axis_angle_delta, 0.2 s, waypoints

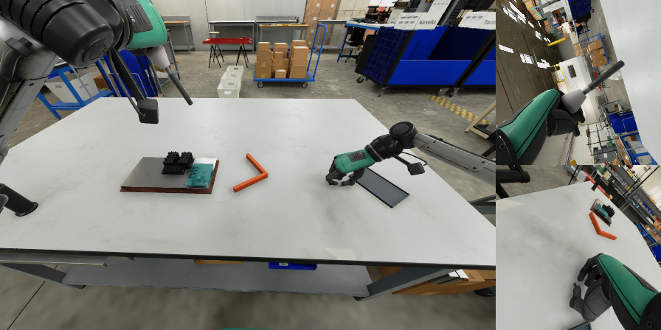R 570 -292 -4, 0 2 -100, 5 100 2, 4, tips 18 34 106, 19 61 108, 7 44 74, -10 40 66, -21 39 59. L 582 230 384, 66 69 -29, -75 64 -19, 0, tips 15 -62 116, 21 -47 118, 3 -29 113, -9 -36 72, -23 -36 70. Base. Head 2 29. Camera 200 3 434, 73 2 -69, 3 -100 -1

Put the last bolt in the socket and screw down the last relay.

right position: 0.0 0.0 0.0; gripper: 0.0; thumb: 0.0 0.5 0.0; index: 0.1 -0.8 0.0; middle: 0.0 0.0 -0.2; ring: 0.0 0.0 -0.2; little: -0.1 0.0 -0.1
left position: 0.0 0.0 0.1; rotation: -0.25 0.72 -0.65 0.6; gripper: 0.1; thumb: 1.1 -1.3 -0.8; index: -0.2 1.1 -0.6; middle: 0.0 0.1 -0.1; ring: 0.0 -0.3 -0.8; little: 0.2 -0.4 -1.1
base: 0.0 0.0 0.0
head: 0.6 0.0
